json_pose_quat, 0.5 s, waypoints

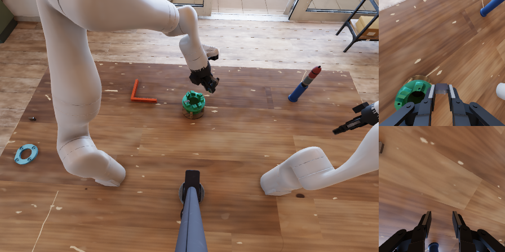R 271 -601 120, 1 23 -97, -43 88 20, 41. L 414 -53 172, 0 -36 -93, -59 -75 29, 24. Camera -97 3 806, 45 2 -89, 5 -100 0
{"right": {"position": [0.271, -0.601, 0.120], "rotation": [0.028, -0.220, 0.969, 0.111], "gripper": 0.041}, "left": {"position": [0.414, -0.053, 0.172], "rotation": [0.176, 0.934, -0.306, 0.057], "gripper": 0.024}}

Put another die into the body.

{"right": {"position": [0.235, -0.719, 0.101], "rotation": [0.004, -0.078, 0.996, 0.037]}, "left": {"position": [0.416, -0.043, 0.168], "rotation": [0.107, 0.805, -0.579, 0.073], "gripper": 0.015}}
